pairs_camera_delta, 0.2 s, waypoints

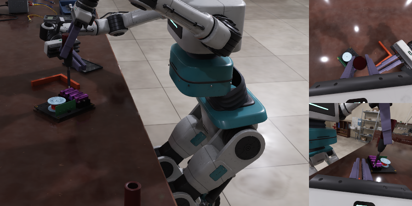R -268 -132 1845, 59 57 -57, -79 23 -57, 10. L -308 -175 1725, -46 84 29, -22 -42 88, 37. Base. Camera 758, 4 -91 -42

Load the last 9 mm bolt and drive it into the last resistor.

R: position x=+0 y=+0 z=+0 rotation rx=-0.1 ry=+0.0 rz=+0.0 grip=+1 | L: position x=+1 y=+2 z=+1 rotation rx=+0.0 ry=-0.1 rz=-0.2 grip=-12
